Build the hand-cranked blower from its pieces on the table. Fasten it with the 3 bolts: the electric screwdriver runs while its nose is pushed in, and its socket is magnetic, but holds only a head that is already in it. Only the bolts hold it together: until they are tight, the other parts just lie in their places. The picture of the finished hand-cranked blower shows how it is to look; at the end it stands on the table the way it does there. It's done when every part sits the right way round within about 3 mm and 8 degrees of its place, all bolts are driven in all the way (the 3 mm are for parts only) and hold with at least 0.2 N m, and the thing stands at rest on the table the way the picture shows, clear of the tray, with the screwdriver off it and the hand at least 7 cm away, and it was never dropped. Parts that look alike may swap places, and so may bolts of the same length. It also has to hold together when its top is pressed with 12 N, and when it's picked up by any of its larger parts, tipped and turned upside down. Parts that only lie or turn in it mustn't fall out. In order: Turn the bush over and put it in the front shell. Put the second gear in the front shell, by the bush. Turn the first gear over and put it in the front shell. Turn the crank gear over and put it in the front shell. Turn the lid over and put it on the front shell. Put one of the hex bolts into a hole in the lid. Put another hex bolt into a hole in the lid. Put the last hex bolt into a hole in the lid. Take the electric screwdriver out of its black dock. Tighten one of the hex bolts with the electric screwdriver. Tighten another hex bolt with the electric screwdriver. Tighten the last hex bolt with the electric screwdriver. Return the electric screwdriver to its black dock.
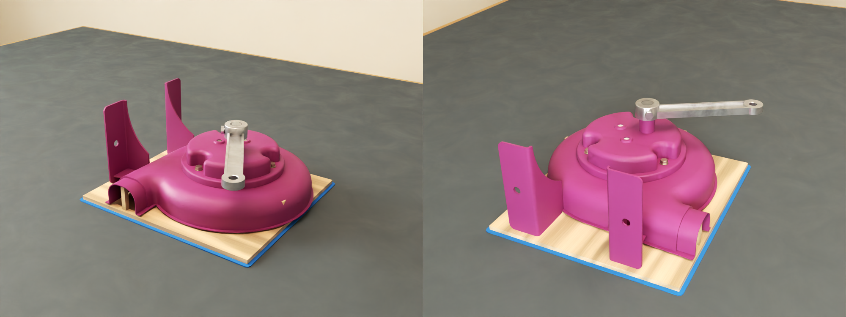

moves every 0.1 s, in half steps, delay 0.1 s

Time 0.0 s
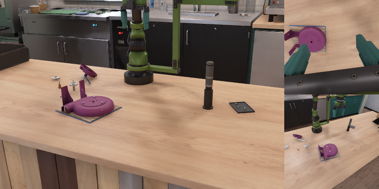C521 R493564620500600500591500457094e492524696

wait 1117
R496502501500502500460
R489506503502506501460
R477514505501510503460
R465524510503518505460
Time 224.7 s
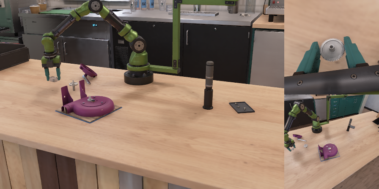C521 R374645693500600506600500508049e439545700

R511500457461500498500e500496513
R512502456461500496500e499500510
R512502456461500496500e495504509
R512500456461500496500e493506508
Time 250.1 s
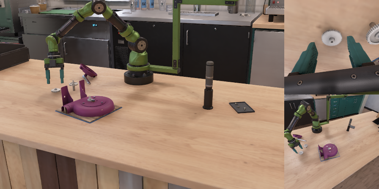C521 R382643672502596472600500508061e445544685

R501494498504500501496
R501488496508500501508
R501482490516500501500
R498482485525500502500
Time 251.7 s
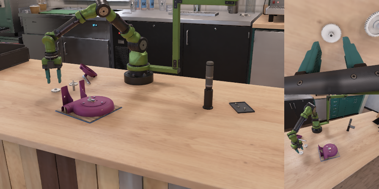C521 R383640667500600500600500508042e451546673

R500500500500500500497
hold
R500500500500500500497
hold
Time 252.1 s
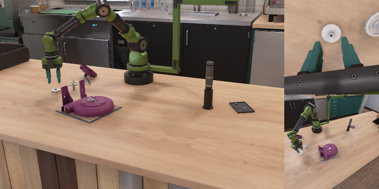C521 R383640667500600500600500508036e451546673

R500500500500500500497
hold
R500500500500500500497
hold
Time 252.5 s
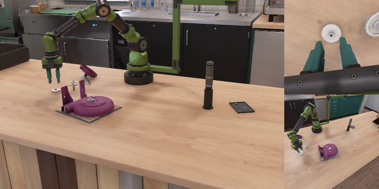C521 R383640667500600500600500508030e451546673

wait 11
R500504500500496500500
R502516501500482500500
R502528501500470500500
R502532501500466500500
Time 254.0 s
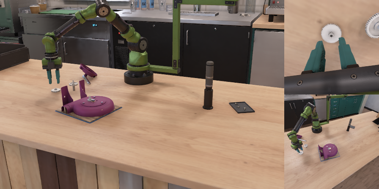C521 R383642667500600500599500514030e450546673

R503530499500470500500
R502524501500482500500
R500518500
R500514500
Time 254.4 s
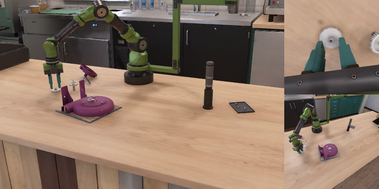C521 R383648667500600500594500534030e448548674

R500512500500500500497
hold
hold
hold
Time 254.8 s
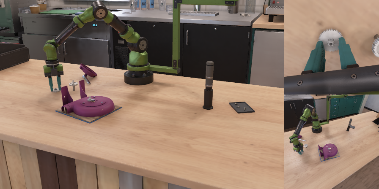C521 R383651667500600500594500534030e447549674

R500500500500500500497
hold
R500500500500500500497
hold
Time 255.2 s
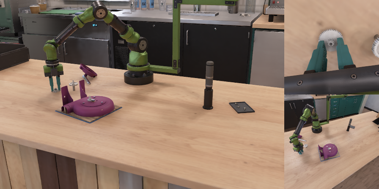C521 R383651667500600500594500534024e447549674

R500500500500500500497
hold
R500500500500500500497
hold
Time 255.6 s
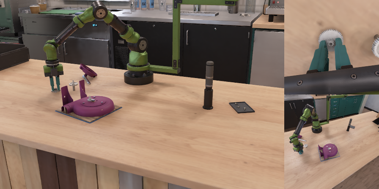C521 R383651667500600500594500534018e447549674

R500500500500500500497
hold
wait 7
Re475482566
hold
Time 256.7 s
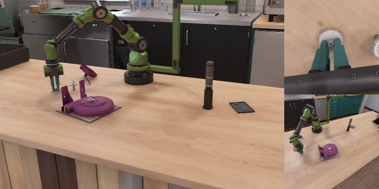C521 R383651667500600500594500534014e447549674

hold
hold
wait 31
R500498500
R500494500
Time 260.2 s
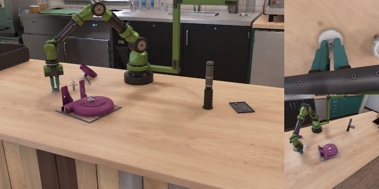C521 R383651667500600500594500534014e444547682

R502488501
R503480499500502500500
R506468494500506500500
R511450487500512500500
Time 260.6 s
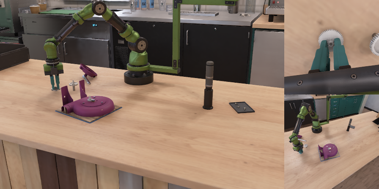C521 R383648667500600500594500534014e445546682

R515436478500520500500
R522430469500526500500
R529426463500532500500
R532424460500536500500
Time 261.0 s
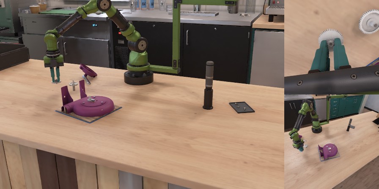C521 R387635663499600500598501521014e452540682

R532430458500536500500
R535442456501536498500
R536452459501538498500
R538458460500538500500
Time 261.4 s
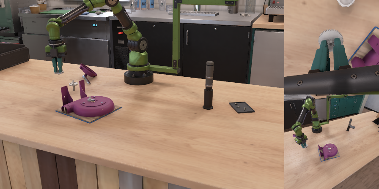C521 R394621654500600500600500494014e461535682

R538462460500536500500
R538466460500536500500
R537472461500536500500
R537476461498536499500
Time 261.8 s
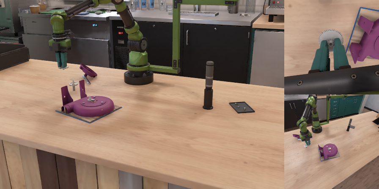C521 R402612645499600500594501467014e468533681

R537482461500536500500
R539488462501538498500
R541494463501538498500
R543500463498536499500
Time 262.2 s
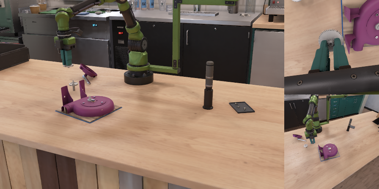C521 R410608637500600500582500442014e472532679

R542504465500536500500
R541508465500536500500
R539512464500536500500
R539516464498538499500
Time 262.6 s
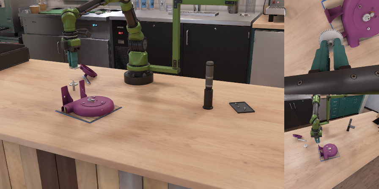C521 R419609629500600500563500422014e477532678

R541520463498538499500e522506478
R543528463500536500500
R543536463500536500500
R542542465500536500500
